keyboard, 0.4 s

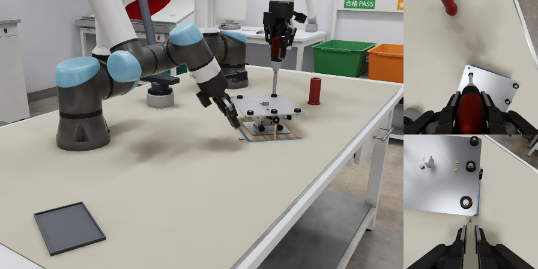R 90 368 1127, 48 87 13, 27 0 -96, 14. L 240 207 1337, -2 100 1, 47 2 -88, 38. Camera 433, 0 34 94, 100 0 0

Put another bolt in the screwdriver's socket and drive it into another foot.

L> d1 f3 x10
